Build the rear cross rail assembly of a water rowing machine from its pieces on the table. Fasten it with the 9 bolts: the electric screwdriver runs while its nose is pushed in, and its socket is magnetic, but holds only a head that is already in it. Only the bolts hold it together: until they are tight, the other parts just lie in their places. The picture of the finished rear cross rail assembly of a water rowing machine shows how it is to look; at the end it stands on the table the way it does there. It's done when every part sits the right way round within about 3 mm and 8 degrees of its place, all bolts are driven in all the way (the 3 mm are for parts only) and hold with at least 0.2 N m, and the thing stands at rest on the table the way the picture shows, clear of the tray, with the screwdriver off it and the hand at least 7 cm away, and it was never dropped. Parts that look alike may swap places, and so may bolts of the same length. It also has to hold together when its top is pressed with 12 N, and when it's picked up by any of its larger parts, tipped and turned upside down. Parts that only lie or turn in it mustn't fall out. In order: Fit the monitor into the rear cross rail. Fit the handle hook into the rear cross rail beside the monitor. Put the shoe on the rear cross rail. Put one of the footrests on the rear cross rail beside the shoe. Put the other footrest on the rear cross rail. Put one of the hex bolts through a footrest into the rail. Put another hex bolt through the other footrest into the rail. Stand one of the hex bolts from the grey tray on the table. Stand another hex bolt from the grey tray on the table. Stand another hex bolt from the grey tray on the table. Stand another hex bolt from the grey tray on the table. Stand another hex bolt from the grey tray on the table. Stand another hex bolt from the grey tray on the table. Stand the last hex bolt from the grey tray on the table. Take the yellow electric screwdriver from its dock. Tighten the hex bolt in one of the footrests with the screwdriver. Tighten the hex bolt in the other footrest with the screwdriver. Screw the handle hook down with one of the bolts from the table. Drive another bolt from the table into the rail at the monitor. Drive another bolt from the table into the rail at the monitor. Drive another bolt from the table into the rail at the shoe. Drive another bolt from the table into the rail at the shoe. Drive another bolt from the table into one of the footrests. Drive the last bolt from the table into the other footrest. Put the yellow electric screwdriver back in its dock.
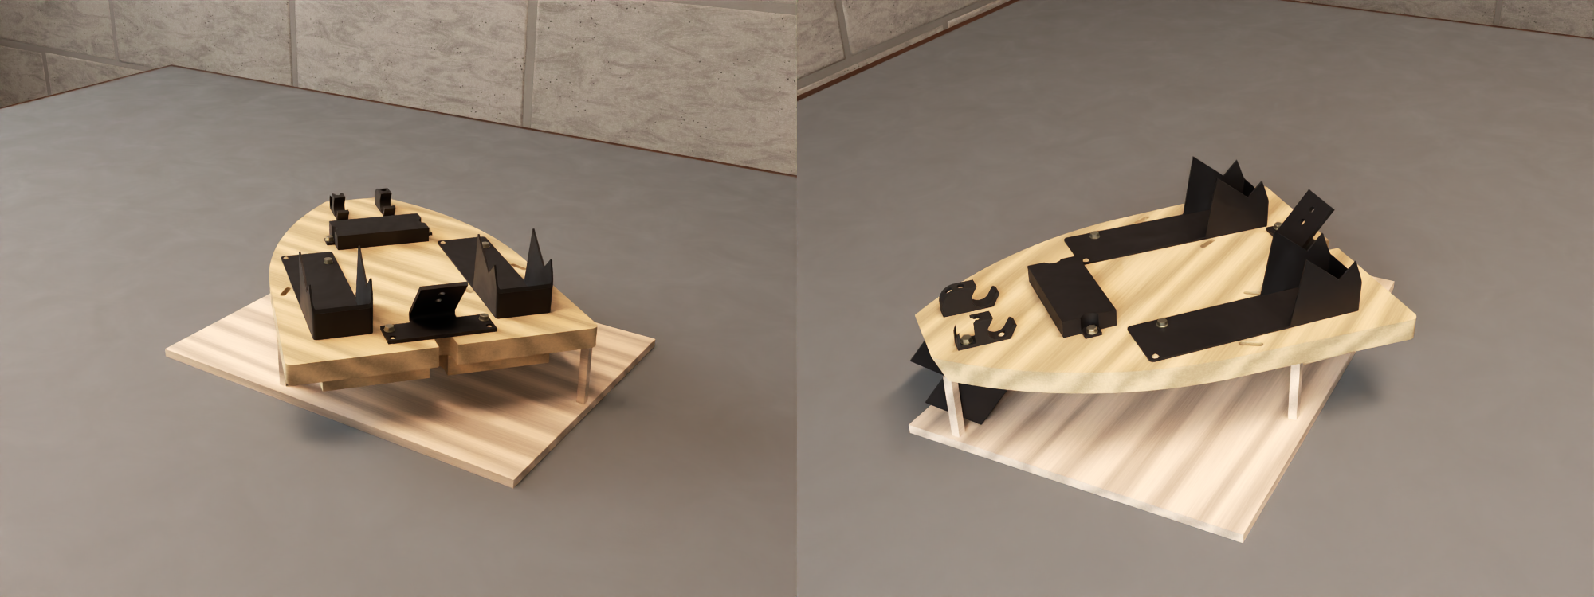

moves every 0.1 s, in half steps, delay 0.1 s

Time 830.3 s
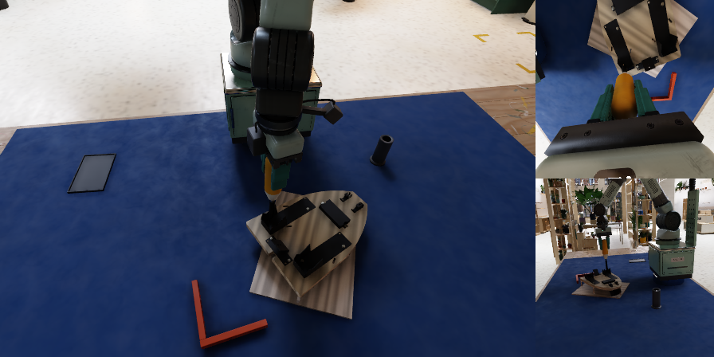C550 R504604337499600502537503407035e510485389

R500504500
R500502500
hold
hold
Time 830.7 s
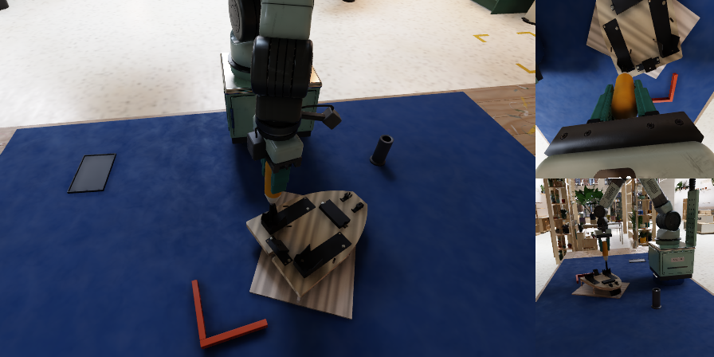C550 R504605337499600502537503407035e510485389

hold
hold
hold
hold
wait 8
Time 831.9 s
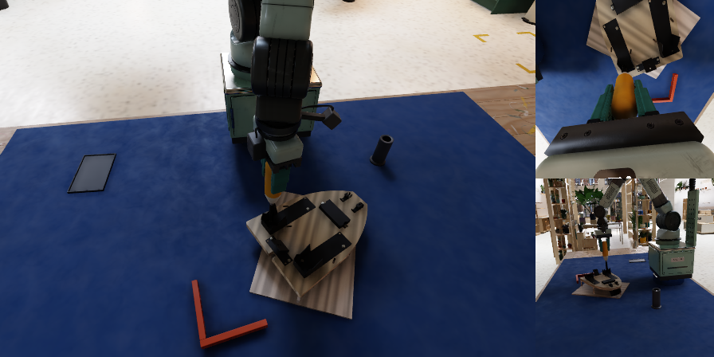C550 R504605337499600502537503407035e510485389

hold
hold
hold
hold
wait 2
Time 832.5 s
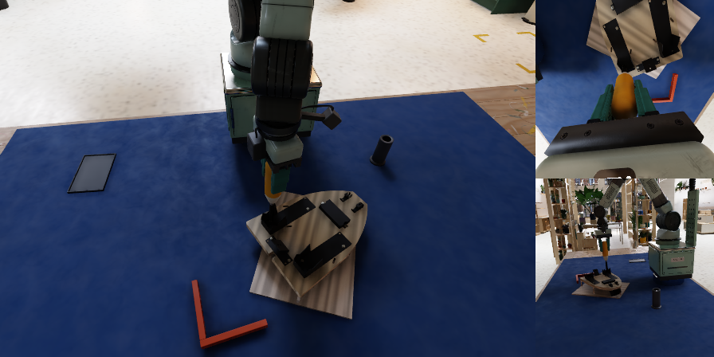C550 R504605337499600502537503407035e510485389

hold
hold
hold
hold
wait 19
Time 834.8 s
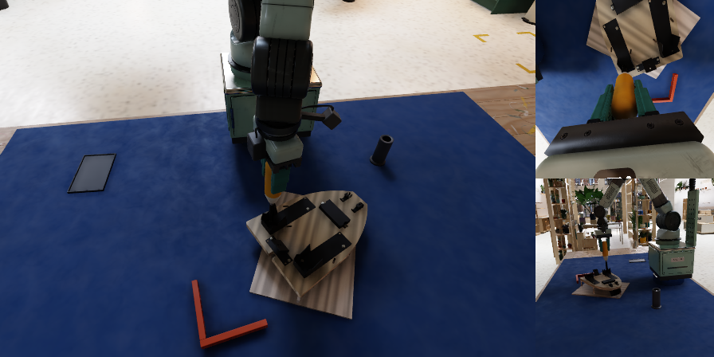C550 R504605337499600502537503407035e510485389

hold
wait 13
R498500501
R495502504
R492502506502500499500
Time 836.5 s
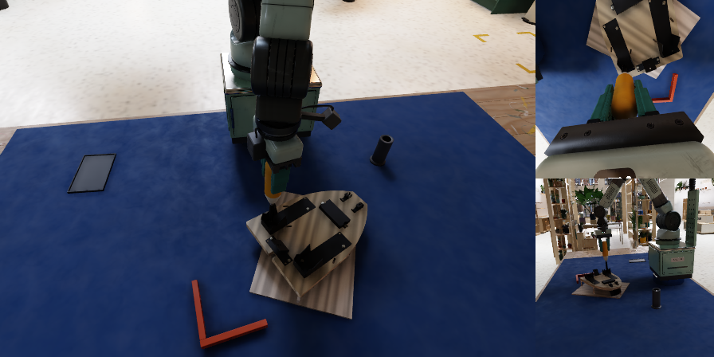C550 R504606337499600502537503407035e510485389

R494502505
hold
hold
hold
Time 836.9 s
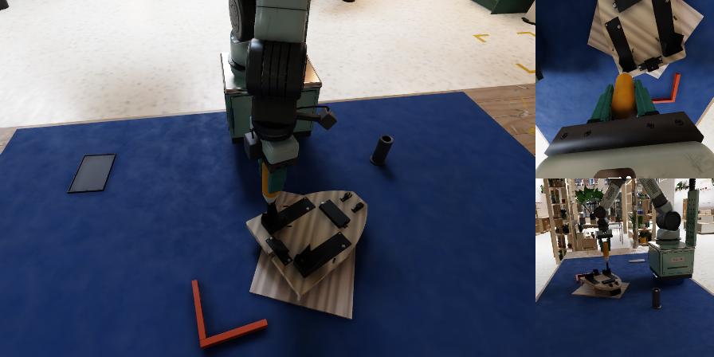C550 R503606338499600503537503407035e510485388

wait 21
R502496499
R503496498502500503500
R503496498
R502498499
hold
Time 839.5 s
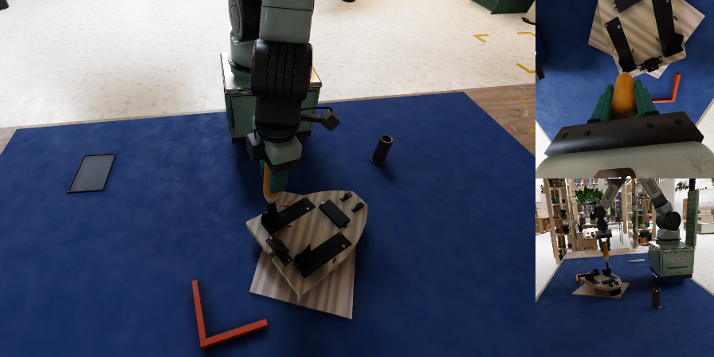C550 R504606337498600504537505407035e511486388

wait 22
R500500500
R500502500
R500504500
R500504500
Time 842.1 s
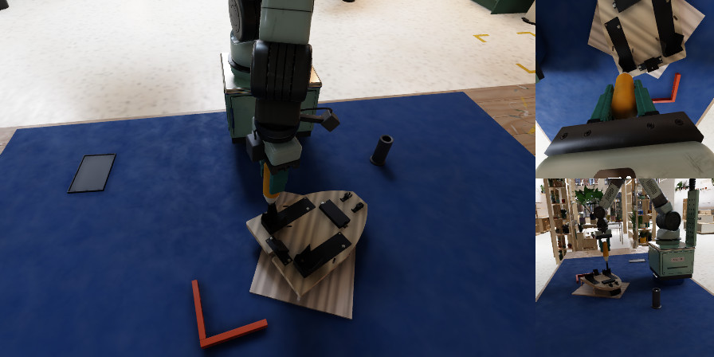C550 R504606337498600504537505407035e511486388

R500502500
R500502500
R500502500
R500502500
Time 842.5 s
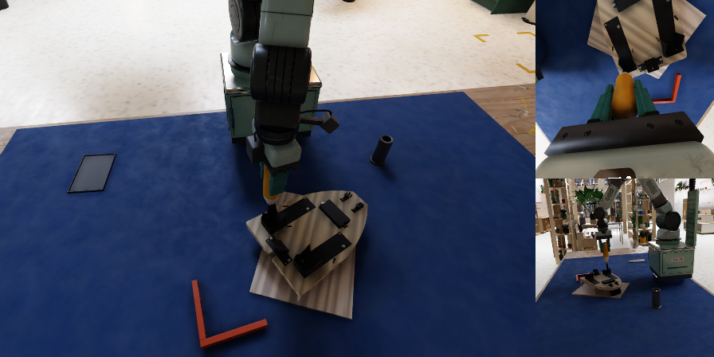C550 R504607337498600504537505407035e511487387

hold
R500500500
hold
hold
hold
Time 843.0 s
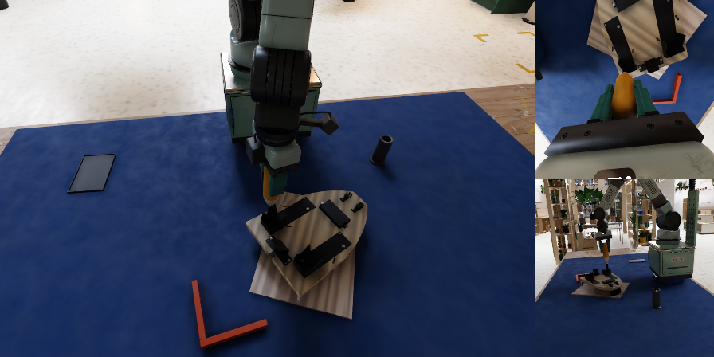C550 R504608337498600504537505407035e511487387

hold
R500502500
R500506500
R500508500
R500508500
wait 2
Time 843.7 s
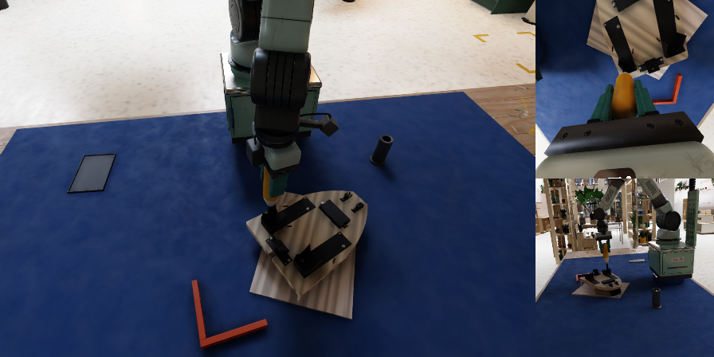C550 R504609337498600505537505407035e511487386

R500506500
hold
R500508500
hold
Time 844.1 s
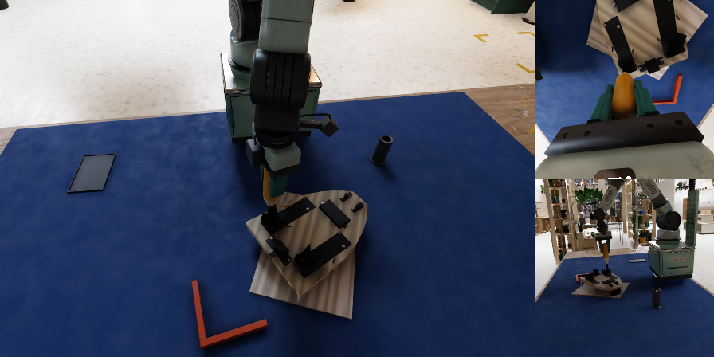C550 R504609337498600505537505407035e511487386

hold
hold
hold
R500506500
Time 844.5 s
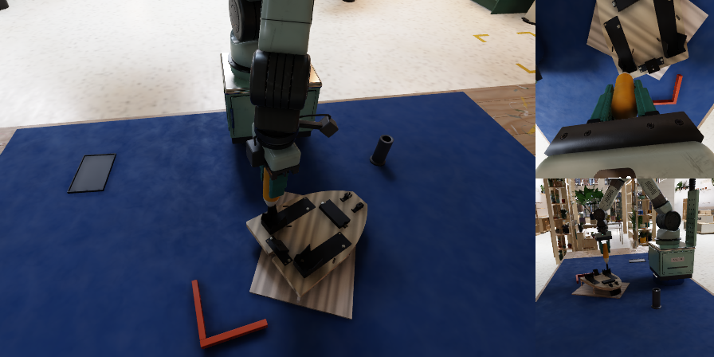C550 R504609337498600505537505407035e511487386

hold
R500508500
hold
hold
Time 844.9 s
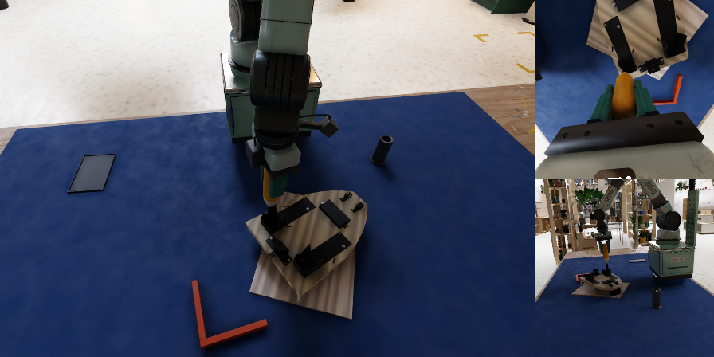C550 R504609337498600505537505407035e511488385

hold
hold
hold
hold
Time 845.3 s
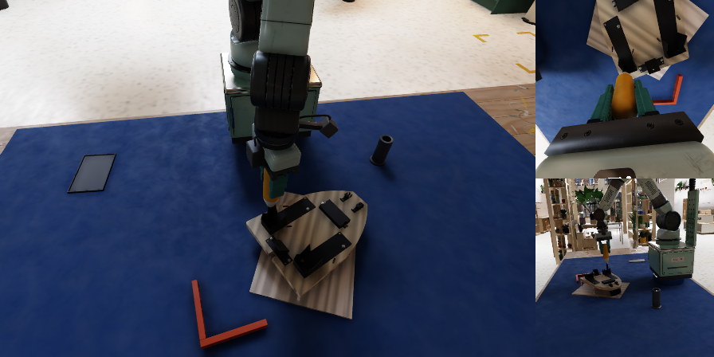C550 R504609337498600505537505407035e511488385

R500508500
hold
R500506500
hold
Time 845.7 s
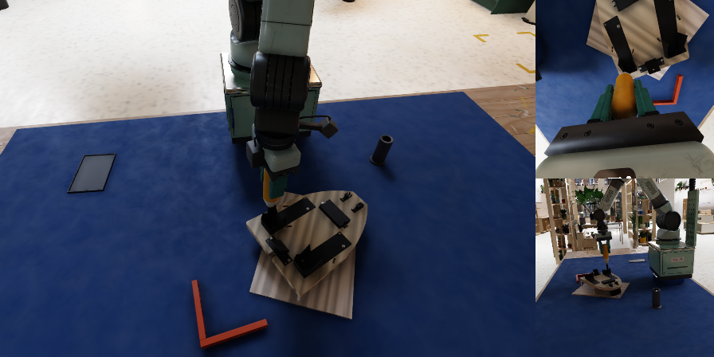C550 R504609337498600505537505407035e511488385

hold
hold
R500508500
hold
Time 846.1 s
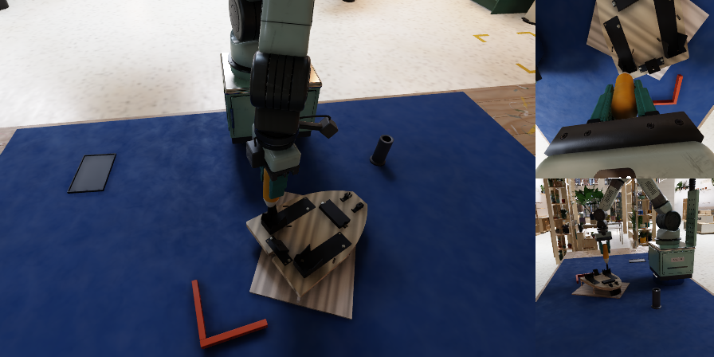C550 R504610337498600505537505407035e511488385

hold
hold
hold
hold
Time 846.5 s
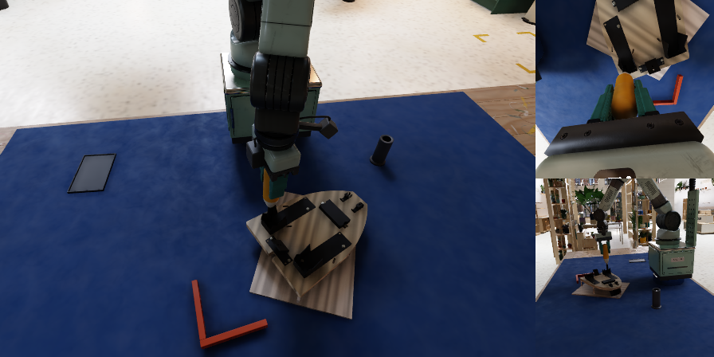C550 R504610337498600505537505407035e511488385

hold
hold
R500508500
hold
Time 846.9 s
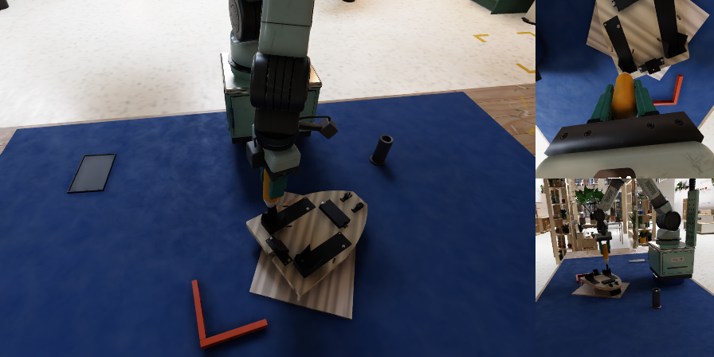C550 R504610337498600505537505407035e511488385

hold
R500506500
hold
hold
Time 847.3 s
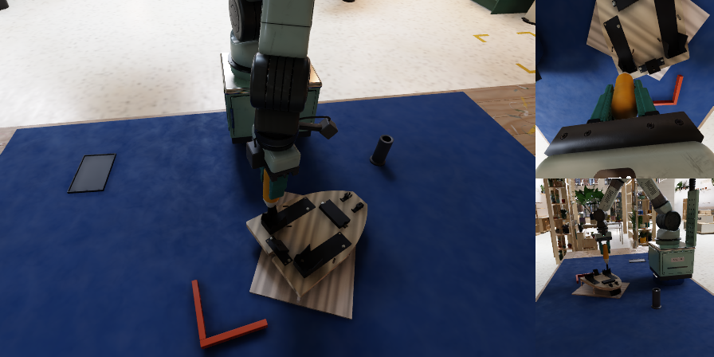C550 R504610337498600505537505407035e511488385

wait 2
R500504500498498501500
R500500500498494501500
R500496500
R500494500499498498500
R500492500
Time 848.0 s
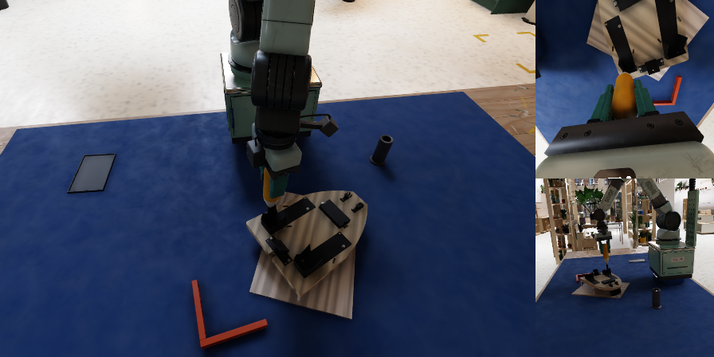C550 R504609337498600505540505408035e511487386

R500488500
R502480499
R502478499
R500476497
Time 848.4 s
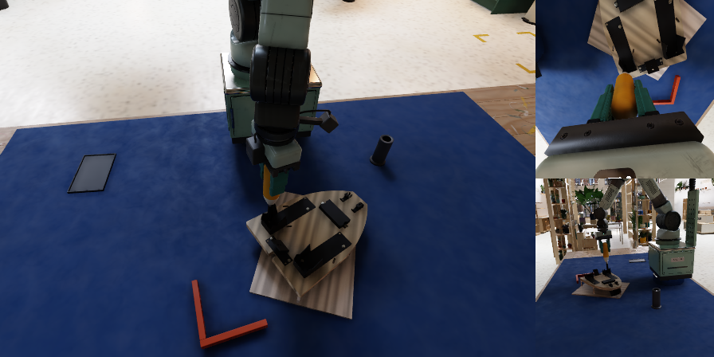C550 R504606337498600504540504408035e510486388

R500472497
R502472496
R503476498
R500482497
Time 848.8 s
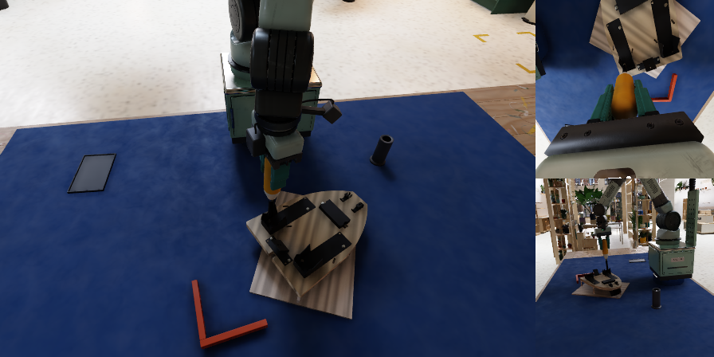C550 R504601336498600504540504408035e510484391

R500486500
R500490500
hold
hold
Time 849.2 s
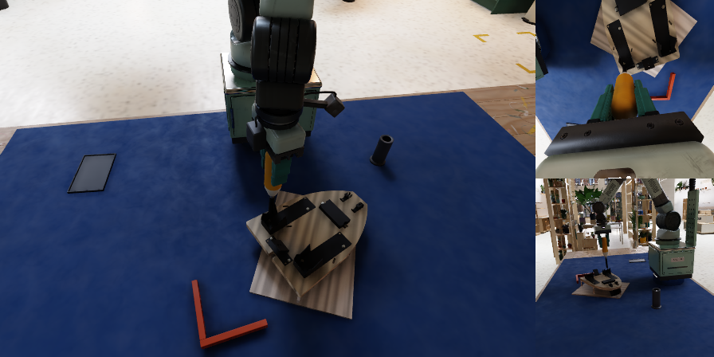C550 R504599336498600504540505408035e509483392

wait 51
R500492500
R503472500500498500500
R516456500500490500500
R548454506500470500500
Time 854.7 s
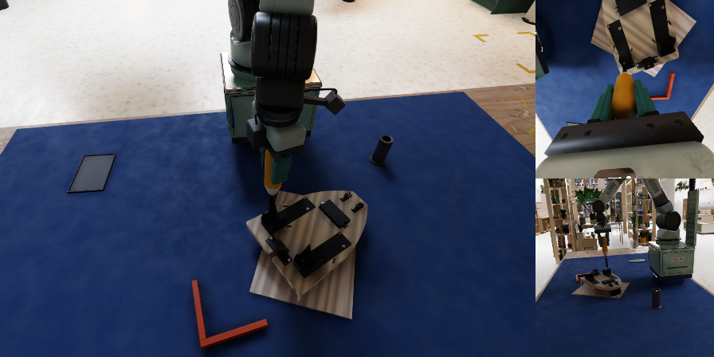C550 R505595336498600504541504409035e509482395

R578458512498452501500
R596472521498442501500
R605482527499436498500
R602492532500436497500
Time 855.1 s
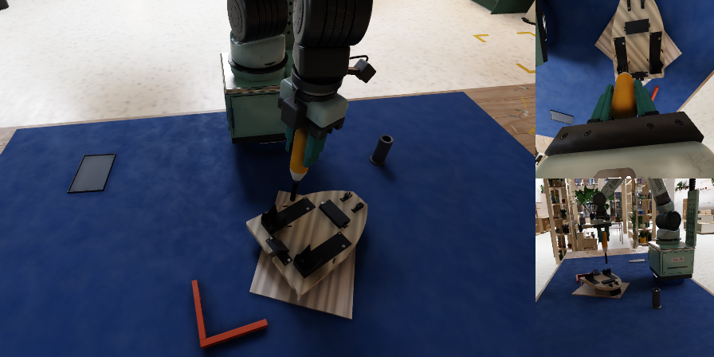C550 R522588340496600502571504429035e512479402

R599494539500436497500
R597498546499436498500
R595500550499436498500
R593500554502436499500
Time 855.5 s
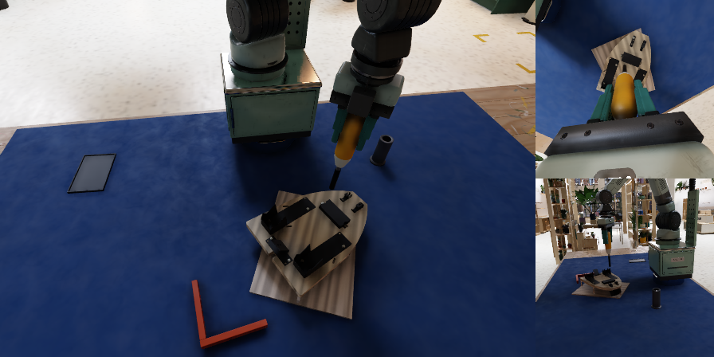C550 R545588349497600500597503475035e516479406

R591498561502434499500
R586496567500436497500
R583496572500434497500
R574498574502436499500
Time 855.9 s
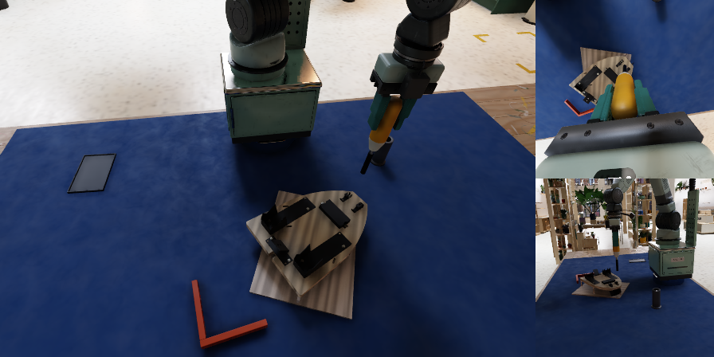C550 R562587362498600499598502518035e519479409

R569500578502436499500
R566500583500436497500
R565500589500436497500
R556502591502438499500
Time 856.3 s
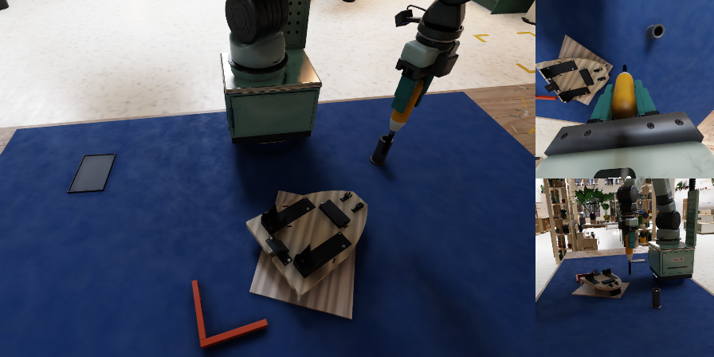C550 R579588381500600498575501566035e522479413

R553506596502436499500
R544516595502436499500
R536528584502444499500
R522538557500464500500
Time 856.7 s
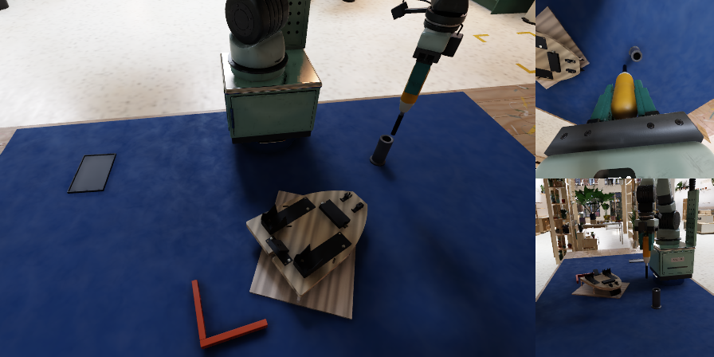C550 R588591399500600499543501591035e527480415

R511538527500482500500
R503526508
R501514502
R500506500
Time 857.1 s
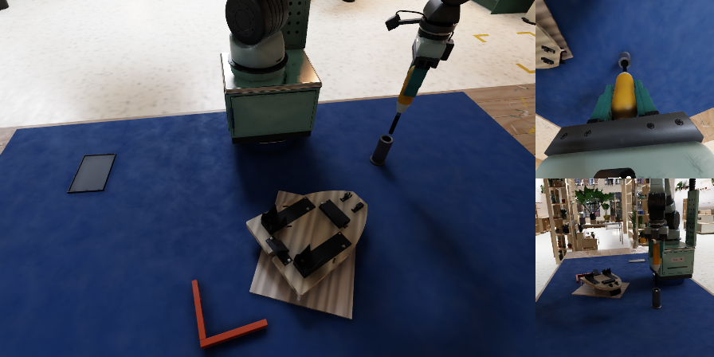C550 R590598404501600499531500595035e532482414

R499504498500500500500
hold
hold
hold
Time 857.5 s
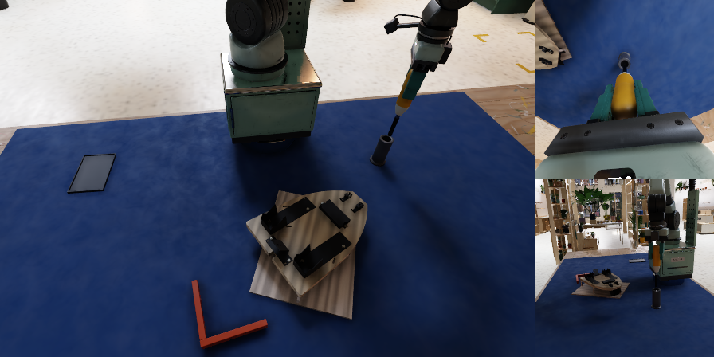C550 R590599404501600499531500595035e532482414

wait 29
R498506501
R498526501
R497544500501500502500
R497554500
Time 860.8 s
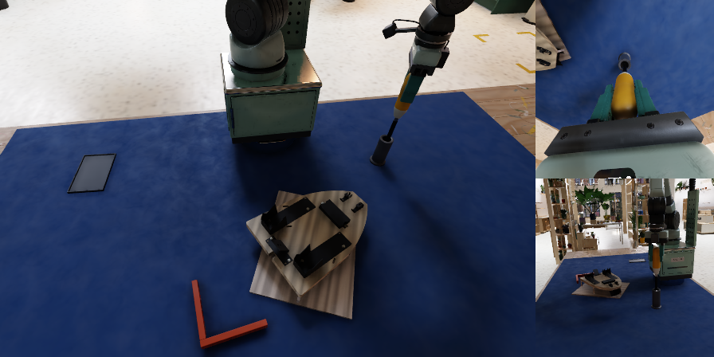C550 R590604404500600500531500595035e535484412

R498560501
R500560500
R500558500
R500552500
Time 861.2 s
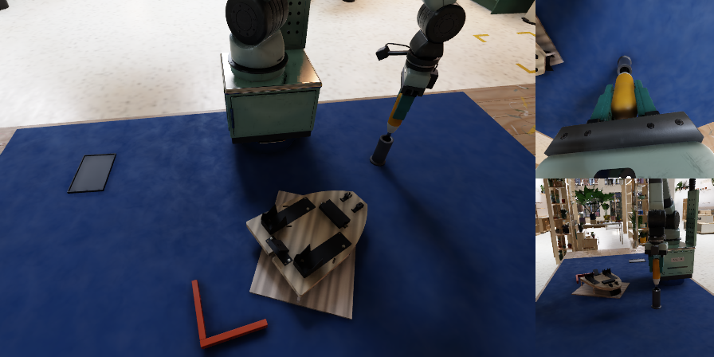C550 R590619404500600500531500595035e544490409

R498540501
R500520500
R500506500
R500502500
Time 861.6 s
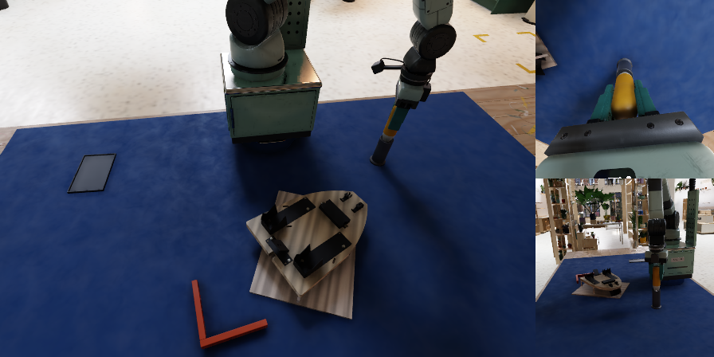C550 R589623404500600500531500595035e548494408

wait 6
R500500500500500500523
hold
hold
hold
hold
hold
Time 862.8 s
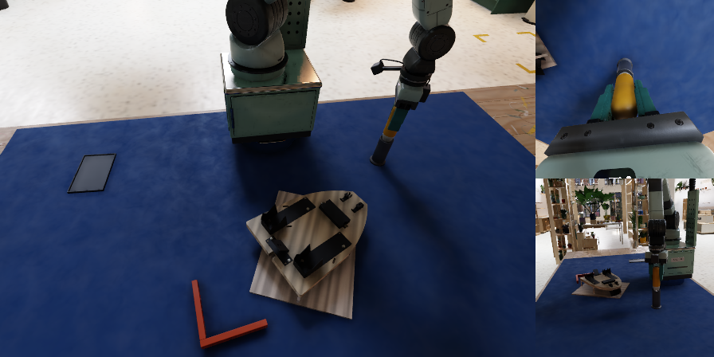C550 R589624404500600500531500595035e549494408

hold
hold
R500498500
R500484500
